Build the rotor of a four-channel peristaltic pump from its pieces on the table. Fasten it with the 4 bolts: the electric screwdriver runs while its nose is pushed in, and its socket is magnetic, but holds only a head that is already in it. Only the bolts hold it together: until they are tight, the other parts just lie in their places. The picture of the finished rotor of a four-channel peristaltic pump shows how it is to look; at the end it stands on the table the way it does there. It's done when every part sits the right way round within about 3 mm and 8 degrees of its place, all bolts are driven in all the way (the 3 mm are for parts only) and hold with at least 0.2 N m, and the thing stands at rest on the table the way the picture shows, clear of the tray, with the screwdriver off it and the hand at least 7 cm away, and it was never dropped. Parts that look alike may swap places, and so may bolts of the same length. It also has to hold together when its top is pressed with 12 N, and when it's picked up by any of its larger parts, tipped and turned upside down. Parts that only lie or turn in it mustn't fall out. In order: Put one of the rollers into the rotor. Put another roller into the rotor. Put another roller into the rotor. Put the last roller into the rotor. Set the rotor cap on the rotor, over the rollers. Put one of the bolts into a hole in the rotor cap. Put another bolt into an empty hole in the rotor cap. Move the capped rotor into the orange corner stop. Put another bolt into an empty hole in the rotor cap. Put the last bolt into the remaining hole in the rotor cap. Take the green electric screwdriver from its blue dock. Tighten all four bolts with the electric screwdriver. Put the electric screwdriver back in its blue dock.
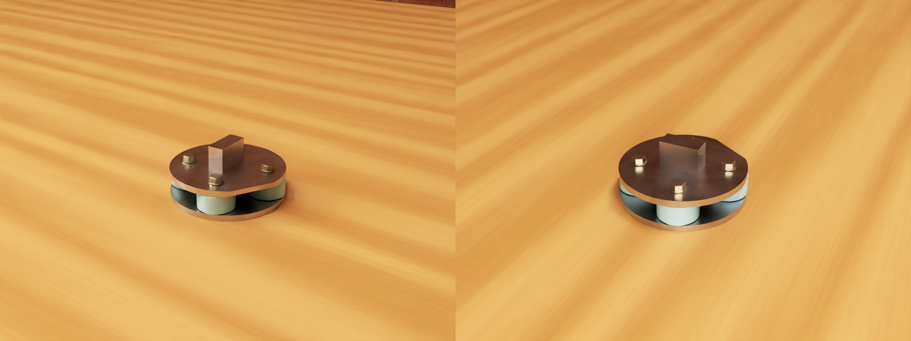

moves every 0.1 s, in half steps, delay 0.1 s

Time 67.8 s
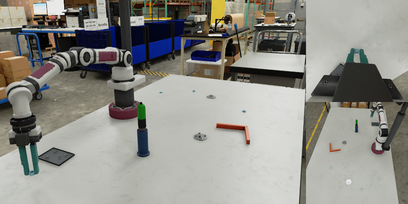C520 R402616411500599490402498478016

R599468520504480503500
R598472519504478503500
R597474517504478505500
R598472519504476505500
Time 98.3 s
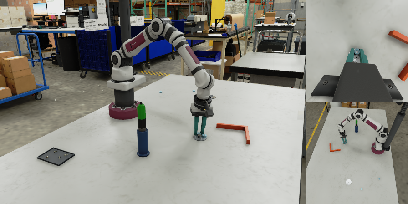C520 R546625484499598520600500507016

hold
hold
hold
hold
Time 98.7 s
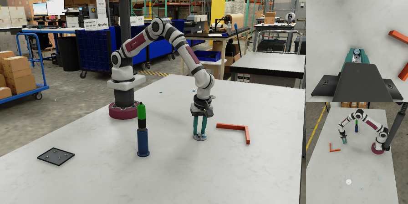C520 R546625484499598520600500507021

R500494500
R500474504
R501458520
R508464552
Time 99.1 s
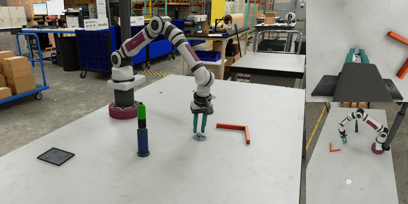C520 R546621485499598519600500507021

R513478585498498501508
R513486603497498499500
R511492608497498499500
R510498607497498499500
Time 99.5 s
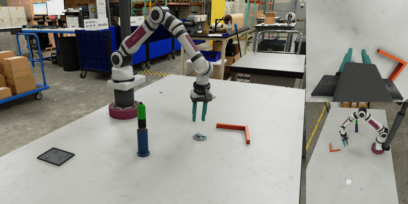C520 R548616503499599517600499508029

R512502606497498499500
R513504607498498501500
R515504608498498501500
R514504611497498499500
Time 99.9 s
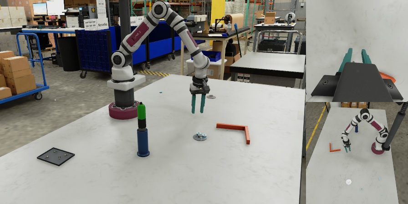C520 R551617526499599513600500509029

R513502612497496499500
R511500608499496498500
R513500607499498498500
R512498606497498499500
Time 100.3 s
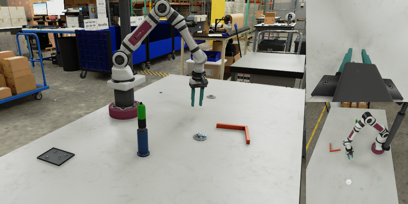C520 R554617549500600510599499512029

R514498605497498499500
R514500607497498499500
R514502611497496499500
R513502609497496499500
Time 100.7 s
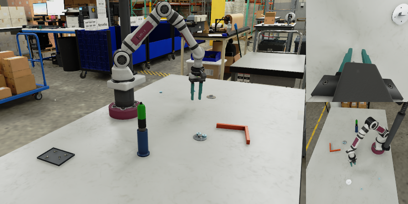C520 R556617572500600505599500513029

R513502607497498499500
R514502607499498498500
R514500607499498498500
R513500609497498499500
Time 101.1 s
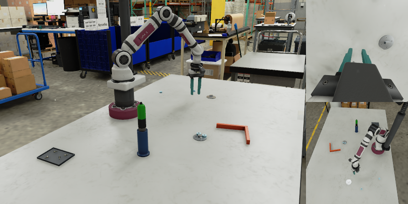C520 R559617595500600502599500515029

R514502611
R512502610500498500500
R512502606499498498500
R513510598499498498500
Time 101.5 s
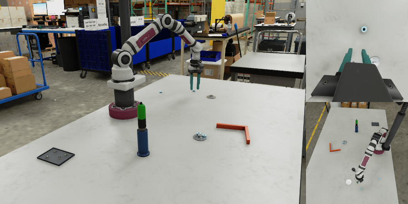C520 R562617618500600499599500517029

R512518583
R509526554502498499500
R504530527
R501520511502500499500
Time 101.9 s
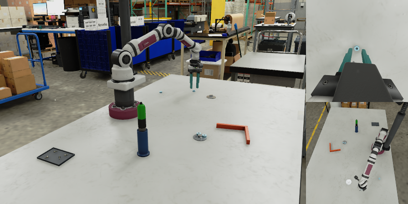C520 R564621633500600498598500518029

hold
hold
hold
hold
hold
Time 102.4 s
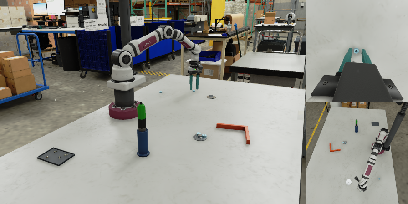C520 R564623634500600498598500518029

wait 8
R499508498
R498518496
R498518496
hold
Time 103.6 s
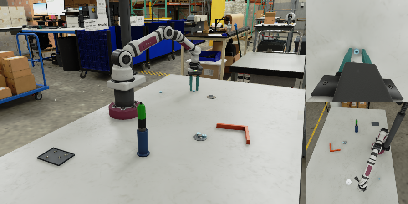C520 R564625633500600498598500518029

hold
R500500500500500500470
hold
hold
hold
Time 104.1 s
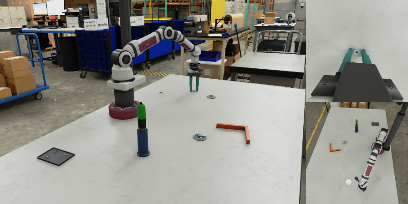C520 R564626633500600498598500518025

hold
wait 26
R500498500
R500484496
R499466489500504500500
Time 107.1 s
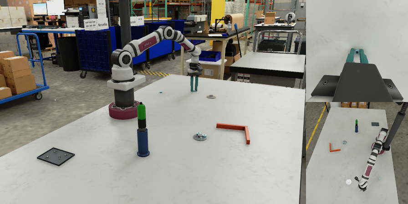C520 R564626633500600498598500518017

R496462460500516500500
R494468425501528502500
R493478403504540503500
R489486396502546504500
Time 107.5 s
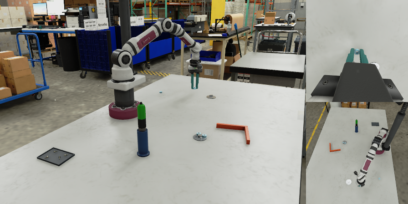C520 R563618622501600501600499503017

R489492396502550504500
R490498398502554504500
R490500398502556504500
R489500396503558505500
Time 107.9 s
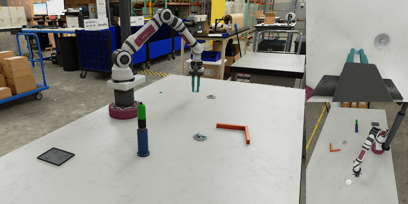C520 R560617599500600504594502465017

R488500394504562507500
R488500394504564507500
R489498396502564508500
R490498398502564508500
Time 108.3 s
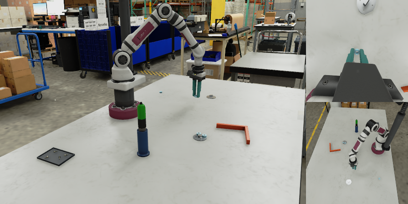C520 R557617577499600509568508427017

R489500401502564508500
R490500402503564510500
R490500402503564510500
R489502405503564510500
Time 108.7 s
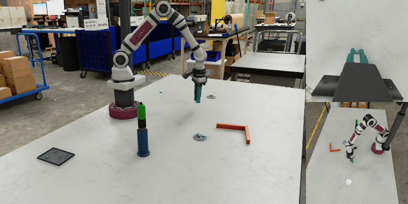C520 R554616555498599514526514405017

R489504405503564512500
R490502402503564512500
R490500402502564513500
R490500402503564514500
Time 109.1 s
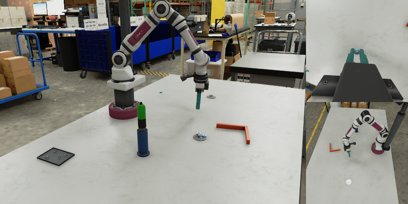C520 R551616535498598519478518404017

R491500400503564514500
R491498395503564514500
R492498393503562514500
R490500393503560514500
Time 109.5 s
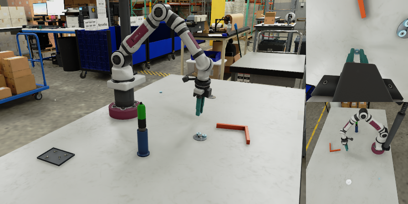C520 R549616513498597524435517426017

R489500396503558514500
R489500396501554515500
R489500396501550515500
R489502396503548514500
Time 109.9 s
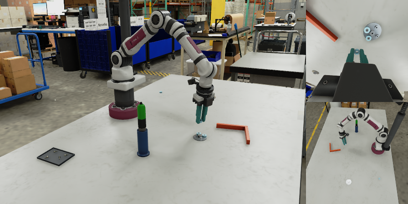C520 R546615492498596528409510459017

R488508403502542513500
R489514414500536509500
R493524441498526505500
R497532475499514503500
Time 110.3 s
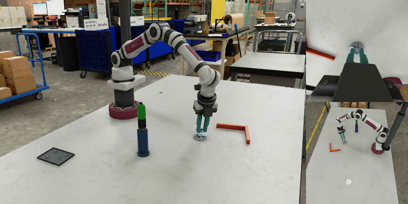C520 R543617473498595531401502487017

R499526494
R499510498498502501500
hold
R500500500
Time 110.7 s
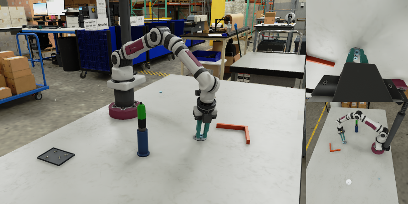C520 R543621471498595530400501491017

hold
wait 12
R502502504
R503508510
R503514514
